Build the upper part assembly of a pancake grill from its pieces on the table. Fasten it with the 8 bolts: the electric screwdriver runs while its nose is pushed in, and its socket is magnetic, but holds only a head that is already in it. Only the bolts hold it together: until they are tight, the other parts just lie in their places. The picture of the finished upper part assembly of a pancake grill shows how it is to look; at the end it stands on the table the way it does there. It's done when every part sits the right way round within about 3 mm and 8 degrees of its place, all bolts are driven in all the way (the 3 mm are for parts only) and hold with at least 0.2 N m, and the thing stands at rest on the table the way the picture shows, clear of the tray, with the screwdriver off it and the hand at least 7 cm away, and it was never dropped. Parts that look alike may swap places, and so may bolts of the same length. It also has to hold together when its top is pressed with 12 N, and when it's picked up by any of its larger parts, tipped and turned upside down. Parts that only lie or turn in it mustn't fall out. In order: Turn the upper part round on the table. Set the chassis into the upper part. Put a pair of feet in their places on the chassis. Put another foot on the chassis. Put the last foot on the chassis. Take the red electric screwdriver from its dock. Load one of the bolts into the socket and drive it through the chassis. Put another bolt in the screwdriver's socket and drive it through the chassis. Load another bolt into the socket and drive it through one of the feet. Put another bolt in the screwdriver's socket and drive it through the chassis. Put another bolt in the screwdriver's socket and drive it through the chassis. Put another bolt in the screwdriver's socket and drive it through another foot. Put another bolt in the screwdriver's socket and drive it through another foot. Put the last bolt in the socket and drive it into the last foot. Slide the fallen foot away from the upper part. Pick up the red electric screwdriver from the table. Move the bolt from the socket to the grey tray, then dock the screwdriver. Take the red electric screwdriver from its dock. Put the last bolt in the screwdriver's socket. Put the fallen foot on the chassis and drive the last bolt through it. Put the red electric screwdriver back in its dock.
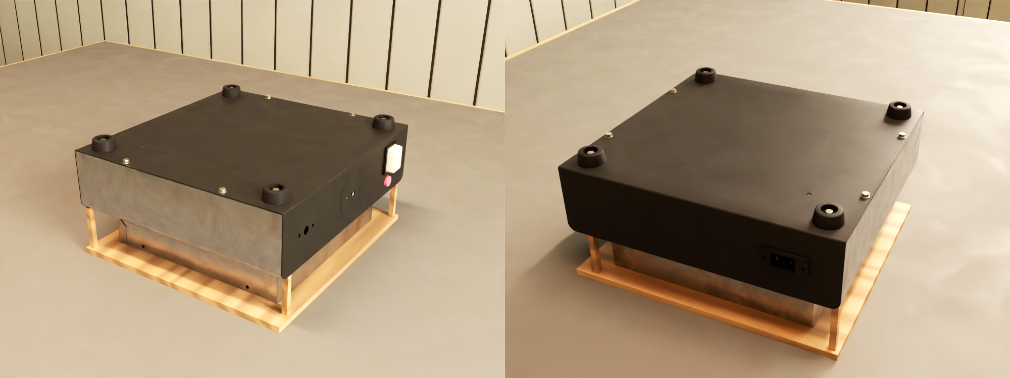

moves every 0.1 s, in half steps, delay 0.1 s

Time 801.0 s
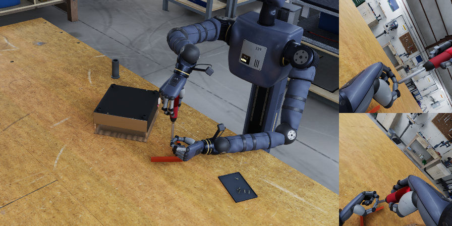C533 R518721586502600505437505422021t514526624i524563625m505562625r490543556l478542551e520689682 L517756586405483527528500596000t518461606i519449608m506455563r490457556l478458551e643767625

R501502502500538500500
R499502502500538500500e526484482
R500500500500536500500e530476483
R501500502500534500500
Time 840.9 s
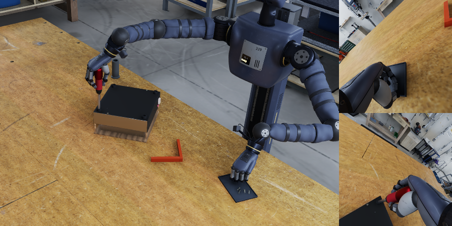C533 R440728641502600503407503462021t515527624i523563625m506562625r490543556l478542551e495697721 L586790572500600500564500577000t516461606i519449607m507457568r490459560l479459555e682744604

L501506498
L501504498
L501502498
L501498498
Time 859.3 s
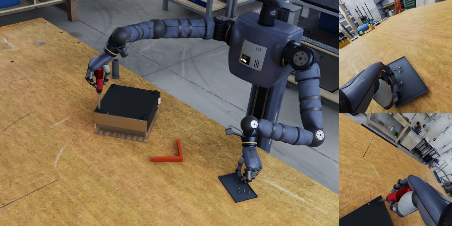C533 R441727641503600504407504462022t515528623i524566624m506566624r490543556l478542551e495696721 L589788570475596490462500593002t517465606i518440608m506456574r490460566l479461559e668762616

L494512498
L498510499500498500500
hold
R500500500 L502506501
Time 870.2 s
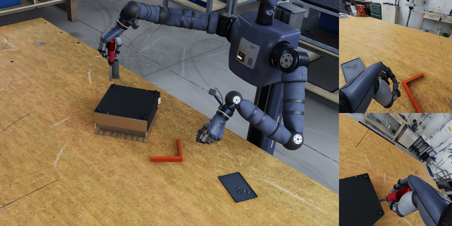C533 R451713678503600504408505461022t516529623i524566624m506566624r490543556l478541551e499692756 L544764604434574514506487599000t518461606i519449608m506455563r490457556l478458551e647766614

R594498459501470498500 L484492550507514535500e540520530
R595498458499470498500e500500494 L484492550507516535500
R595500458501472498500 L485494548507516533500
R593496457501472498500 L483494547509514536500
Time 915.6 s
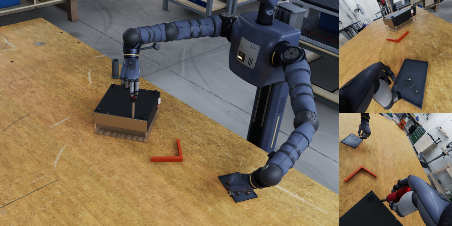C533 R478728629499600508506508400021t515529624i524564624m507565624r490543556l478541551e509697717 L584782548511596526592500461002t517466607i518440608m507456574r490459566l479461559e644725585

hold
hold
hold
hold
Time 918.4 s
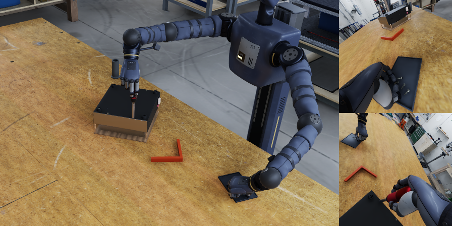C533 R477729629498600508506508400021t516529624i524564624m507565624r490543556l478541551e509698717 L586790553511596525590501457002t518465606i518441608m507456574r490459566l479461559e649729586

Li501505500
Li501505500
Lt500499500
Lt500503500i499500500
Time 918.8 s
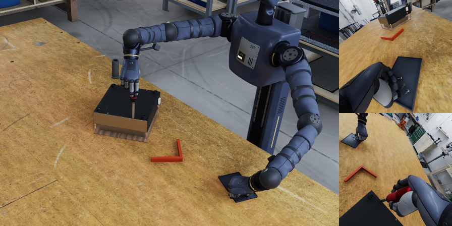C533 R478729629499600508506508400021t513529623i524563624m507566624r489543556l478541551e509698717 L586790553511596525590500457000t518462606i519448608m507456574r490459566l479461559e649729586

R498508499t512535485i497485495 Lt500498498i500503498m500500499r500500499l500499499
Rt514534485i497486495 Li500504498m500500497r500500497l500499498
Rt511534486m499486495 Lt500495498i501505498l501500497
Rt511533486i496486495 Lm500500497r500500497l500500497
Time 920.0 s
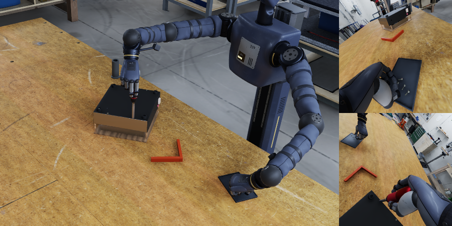C533 R477729629498600508506508400021t517528624i523564625m506564624r489543556l478541551e509698717 L586787553512596525590500457000t518462606i519449608m507456565r490459558l479459552e650728586

Ri498483494 L501492498r499499499
L501496498r499499499
Rm500487495 Lr499499499
Rt505534485
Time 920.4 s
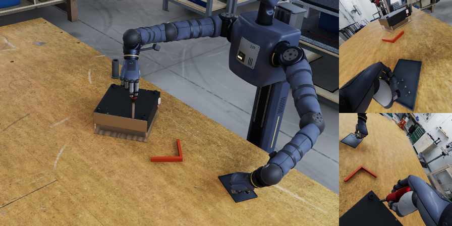C533 R477729629498600508506508400021t517528624i523564625m506564624r489543556l478541551e509698717 L586785553511596525590500457000t518462606i519449608m507455563r490458556l478458551e651727586

hold
hold
hold
Rt503523492i498489497m500492497
R499506502t501506499i500497500m500498500
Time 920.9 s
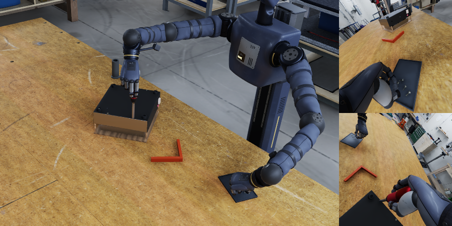C533 R477729629498600508506508400021t517528624i523564625m506564624r489543556l478541551e509698717 L586785553512596525590500457000t518462606i519449608m507455563r489457556l478458551e650727586

R499500502t500499500i500501500m500501500
R499498502t500498500i500502500m500502500
R499498502t501497500i500503500m500503500
R498498499t500496500i500505500m500505500r500499501l500500501
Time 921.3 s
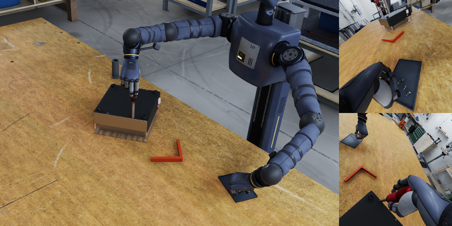C533 R477729629499600508506508400025t516526624i524566625m506566624r489543556l478541551e509698717 L586786553512596525590500457000t518462606i519449608m507455563r489457556l478458551e650727586

Rt499496500i500505500m500505500r500498503l500499503
Ri500503500m500503500r501496505l501497504
Rt498499500i500499500m500500501r501498509l501498508
Ri500490500m500490500
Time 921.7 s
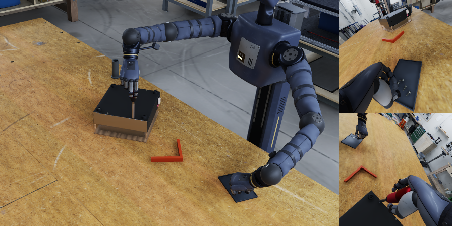C533 R477728629499600508506508400035t516521624i524571625m506571625r490541559l478540553e509697717 L586786553512596525590500457000t518462606i519449608m507455563r489457556l478458551e650727586

Rt500505500i500499500m500499500
Rt501513498i499498499m500498498r499501499l500501499
Rt501520495i499496498m500497497r500500497
Rt501520494i499493498m500494497r500500497l501500497
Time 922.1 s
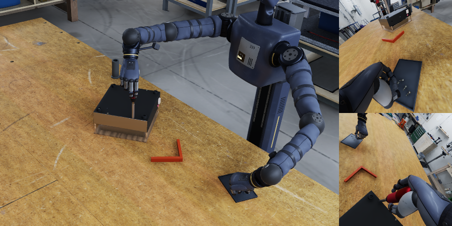C533 R477728629499600508506508400027t516525624i523567625m506568624r490541565l479539559e509697717 L586786552512596525590500457000t518462606i519449608m507455563r489457556l478458551e650727586

R500498500t501520494i499492498m500493498r500500497l501500498
Ri499492498m500493498r500500497l501500498
Rl500500498
Rt502519494r500500497l500500498
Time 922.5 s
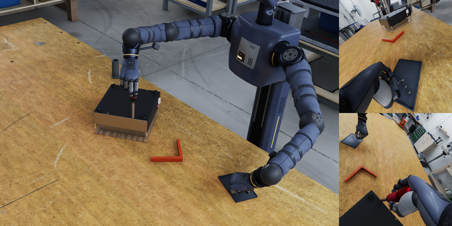C533 R477728629499600509506509401022t516528623i523566624m506566623r490541561l479540556e509697717 L586786553512596525590500457000t518462606i519449608m507455563r489457556l478458551e650727586

Rl500500498
Rr500501497l500501498
Rl500501498
Rr500501498
Rl500501498
Rr499501498
Li502508494
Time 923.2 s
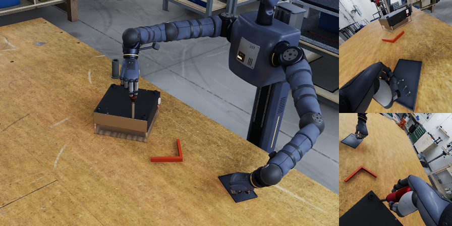C533 R477728629499600509506509401022t516528623i523566624m506566623r490542557l479541551e509697717 L586786553512596525590500457000t518462606i519449608m507455563r489457556l478458551e650727586

Rr500501499
Rr500501499
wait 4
L499500502t502491495i502509494
L494498507504500499500t502489494i503510493
L488494513509500496500
L476490527516498494500
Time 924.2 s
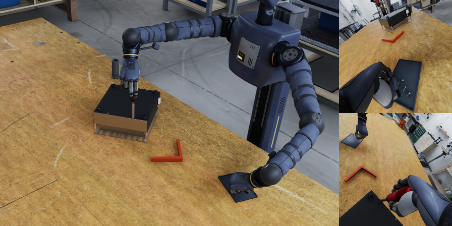C533 R477728629499600509506509401022t516528623i523566624m506566623r490543556l478542551e509697717 L585786553512596526590501457000t518461606i519449608m507455563r489457556l478458551e650727586

L466486540522496494500i503511492
L459482551529494491500
R500496500 L453480558534494491500
R500494500 L448478562534494489500
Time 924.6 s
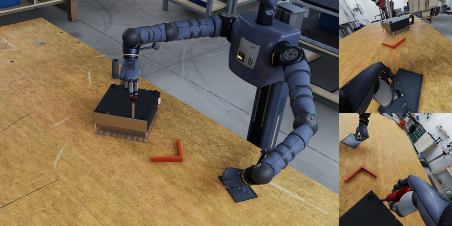C533 R477728629499600509506509401022t516528623i523566624m506566623r490543556l478542551e509697717 L579782562516590542592503460000t518461606i519449608m507455563r489457556l478458551e644729586

R501490498 L447474564536494489500e461508506
R502482499 L449474565536494489500
R504474501 L449476565536494489500
R503470503i499492498 L449478565536494489500
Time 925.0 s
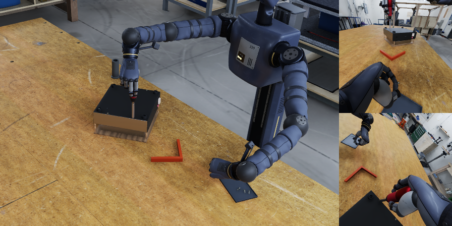C533 R477727629499600508506508401022t516529623i523566625m506566624r490543556l478542551e510696716 L568777576520574564594505465000t518461606i519449608m507455563r489457556l478458551e635731587

R505468504500498500500 L449478565536494489500
R520464501500494500500 L448478567536494489500
R538466498500490500500 L448478569536494489500
R559472496500484500500 L450478567534492489500e479520517
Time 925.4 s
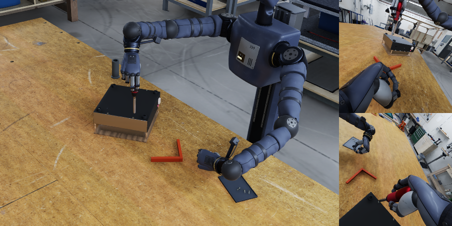C533 R479721629499600508508508401022t516529623i523566625m506566624r490543556l478542551e510693716 L557771590522553582595506471000t518461606i519449608m507455563r489457556l478458551e628736591

R578482495500478500500 L451478565534492489500
R591490492500474500500 L450478567536494489500
R595494493500472500500 L450478569536494489500
R597494494500472500500e501506498 L450480567536492489500
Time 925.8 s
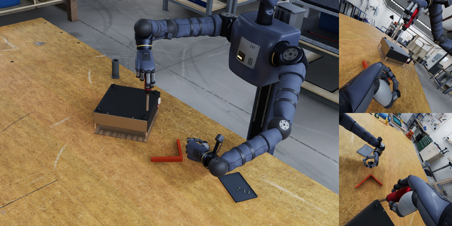C533 R495717628497600508523508403022t516529623i523566625m506566624r490543556l478542551e509694718 L545766605521527594597505477000t518461606i519449608m507455563r489457556l478458551e623741596

R599492494501472498500 L451480565536492489500
R597492494501474498500 L453482564536494489500
R589496493500476500500 L456482563534494491500
R570502494500482500500 L463488552527494493500
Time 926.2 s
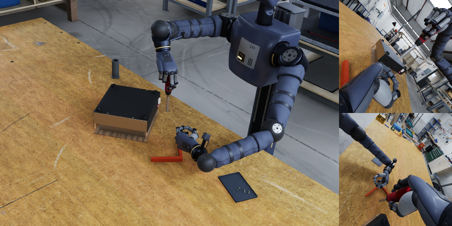C533 R515716626496600507542508410022t516529623i523566625m506566624r490543556l478542551e510696716 L535760619518500598598502482000t518461606i519449608m507455563r489457556l478458551e619748602

R549506495501488498500 L472488540521496493500
R528508497501492498500 L483492524512498495500
R511506499 L491496512505498497500
R502502501
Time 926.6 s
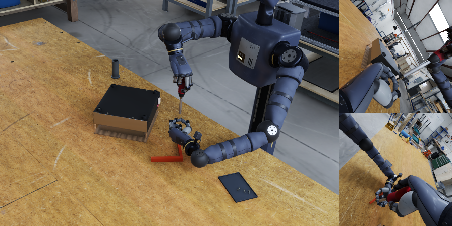C533 R527717625495600507551508414022t516529623i523566625m506566624r490543556l478542551e511698714 L528757628515483597599500485000t518461606i519449608m507455563r489457556l478458551e617753607

R500500500 L499500502
hold
hold
hold
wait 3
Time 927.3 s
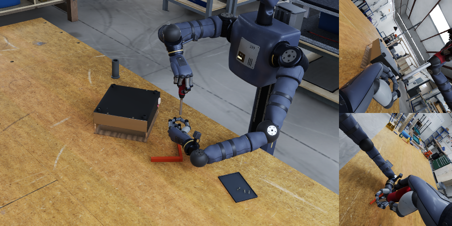C533 R527718625495600507551508415022t516529623i523566625m506566624r490543556l478542551e511698714 L527757629514483598599500486000t518461606i519449608m507455563r489457556l478458551e617753607

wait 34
Rt501518494
hold
hold
hold
hold
hold
hold
hold
hold
hold
hold
hold
hold
hold
hold
hold
hold
hold
hold
hold
hold
hold
hold
hold
hold
hold
hold
hold
hold
hold
Lt503484490i504515488
Lt503482488i504517486
Lt503480487i505518485
hold
hold
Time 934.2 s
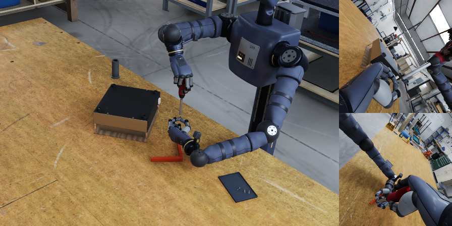C533 R527718625495600507551508415022t516529623i523566625m506566624r490543556l478542551e511698714 L527757629514483598599500486000t518461606i519449608m507455563r489457556l478458551e617753607

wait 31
R501498502
R503500503
R503504505
R503510505
R503512505
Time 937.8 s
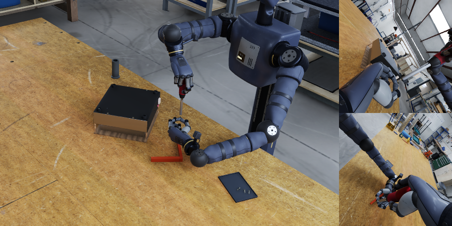C533 R527718626495600507551508415022t516529623i523566625m506566624r490543556l478542551e511699714 L527757629514483598599500486000t518461606i519449608m507455563r489457556l478458551e617753607

R505512505
R503510505500504500500 L502498501
R501508504500508500500e492500512
R501504502500516500500
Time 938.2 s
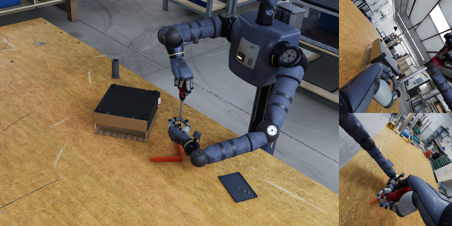C533 R528721627495600507550508414022t516529623i523566625m506566624r490543556l478542551e510701715 L528757629514483598599500485000t518461606i519449608m507455563r489457556l478458551e617753607

R500500500500524500500
R500500500500530500500
R500500500500534500500
R500498500498538499500
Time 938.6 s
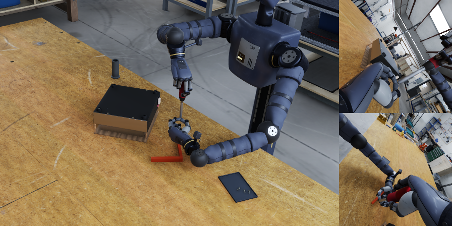C533 R527722627496600508536508407022t516529623i523566625m506566624r490543556l478542551e509700718 L528757629514483598599500486000t518461606i519449608m507455563r489457556l478458551e617753606

R502498501498538501500
R501496502499536502500
R502496501500536500500
R500498500500538500500t501518495
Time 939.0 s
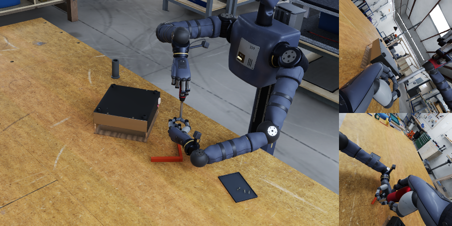C533 R528722627498600508509508401022t516529623i523566625m506566624r490543556l478542551e508699720 L528757629514483597599500485000t518461606i519449608m507455563r489457556l478458551e617753606

R499498502500538500500
R499498502498538499500
R499498502499538502500
R499496502499538502500e504482495
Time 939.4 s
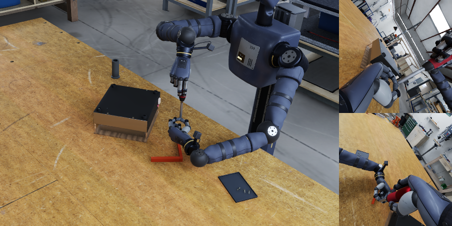C533 R528722627501600508481508402022t516529624i523566625m506566624r490543556l478542551e508697720 L528757629514483598599500485000t518461606i519449607m507455563r489457556l478458551e617753606

R502498501500536500500
R502498501500536500500
R502498501499538502500
R502498501499536502500
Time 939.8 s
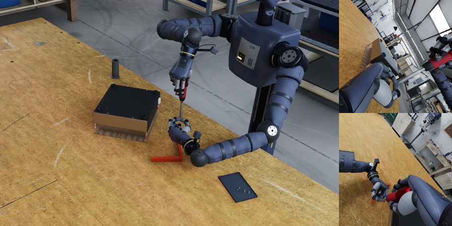C533 R528722627503600507455508411022t516529624i523566625m506566624r490543556l478542551e509694718 L528757629514483598599500485000t518461606i519449608m507455563r489457556l478458551e617753607

R502498501500532500500
R500498500500524500500
R500498500500516500500
R500498500500510500500
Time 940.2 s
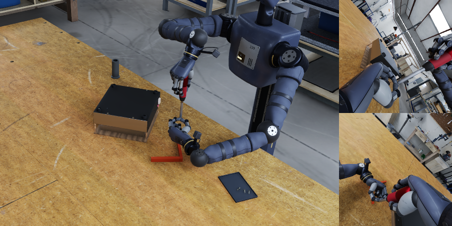C533 R528722627504600506436507424022t515529624i523566625m506566624r490543556l478542551e510693715 L528757629514483598599500485000t518461606i519449608m507455563r489457556l478458551e617753607

hold
R502498501499502502500
hold
hold
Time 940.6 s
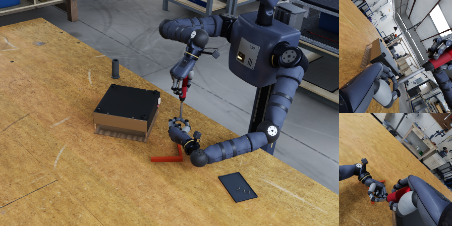C533 R528722627504600506432507427022t515529624i523566625m506566624r490543556l478542551e511692714 L528757629514483598599500485000t518461606i519449608m507455563r489457556l478458551e617753607

hold
Li504518486
Rt502519494
hold
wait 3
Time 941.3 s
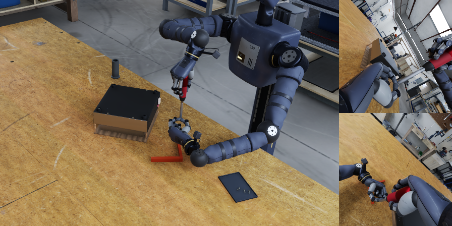C533 R528722627504600506432507427022t515529624i523566625m506566624r490543556l478542551e511692714 L528757629514483598599500485000t518461606i519450608m507455563r489457556l478458551e617753607

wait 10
Rt503519494
hold
hold
hold
Rt502519494
hold
hold
hold
Lt503480486
hold
hold
hold
hold
hold
Rm499493498
hold
Lt501488493i502511493
Lt500499499i500501499
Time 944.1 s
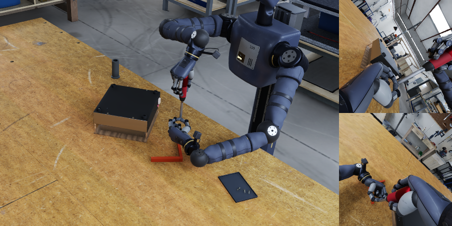C533 R528722627504600506432507427022t516529624i523566625m505566624r490543556l478542551e511692714 L528757629514483598599500485000t518461606i519449608m507455563r489457556l478458551e617753607

Lt500501500i500499500
Lt500503500i500497500
Lt500504500i500496500
Lt500507500i499491500m500501502r500501502l500501501
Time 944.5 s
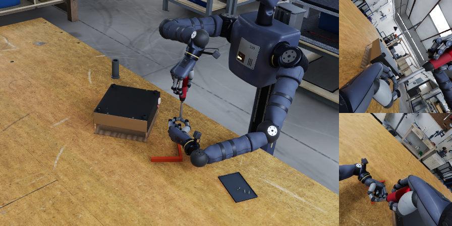C533 R528722627504600506432507427022t516529624i523566625m505566624r490543556l478542551e511692714 L528757629514483598599500485000t518462606i519448608m507455563r489457556l478458551e617753607

Lt500503500i499493500m500501506r500501504l500501504
L500500500t500501500i499496500m500502507l500501503
Lm499501507r500501506l501501505
R500496500 Lm499500505l500500503
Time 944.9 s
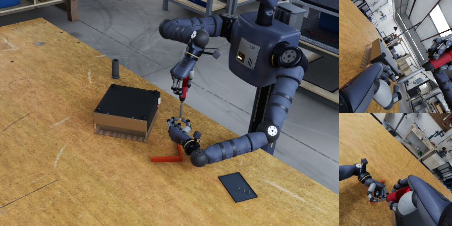C533 R528722627504600506432507427022t516529624i523566625m505566624r490543556l478542551e511692714 L528757629514483598599500486003t518466606i518440608m507457568r490459559l478459554e617753607

R500490500 L500500500m500500502r500500503l500500503
R499482502 L499500496m500499502r500500502l500500502
R495476505 L499502489r500500502
R486472513e494480513 L500504479
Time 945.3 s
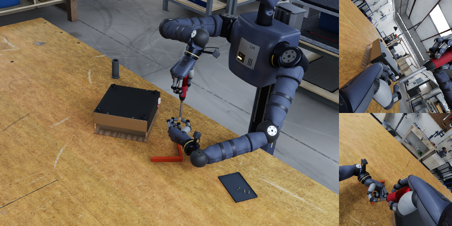C533 R528721627504600506432507427022t516529624i523566625m505566624r490543556l478542551e511692714 L527757628514483598599500486003t518466606i518440608m506457573r490459564l478460557e617753607

R476472527501500498500 L498504470498500501500r500500502l501500501
R461480543t501519494 L499504465492498500500
R447490558 L506504464484496498500
R438496566 L511500466476496497500l500501501
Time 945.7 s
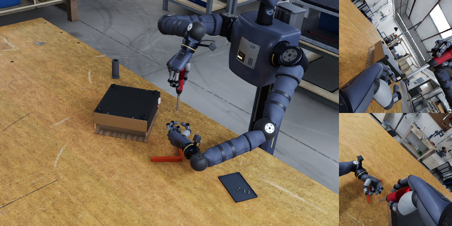C533 R523716632505600506432508427022t516529624i523566625m505566624r490543556l478542551e508689720 L527758622514485598599499486003t518466606i518440608m506456574r490459566l479460559e613750606

R436498567 L516498473469494498500
R431500568e476508579 L521496477466492497500
R429500570 L523496475466492497500
R428500572 L523496475464492496500
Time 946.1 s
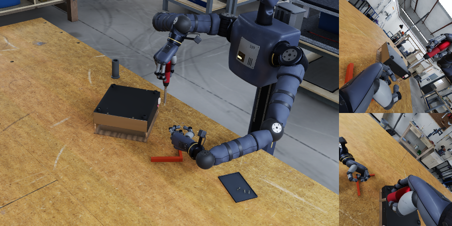C533 R508716646505600506432508427022t516529624i523566625m505566624r490543556l478542551e502692736 L530759616509506599599495491003t518466606i518440608m506456574r490459566l479461560e620746600

R428500572 L521496477464492496500
R428504572 L520496479464492496500
R430506572e496510574 L521494477464492496500
R431504570 L521496477464492496500
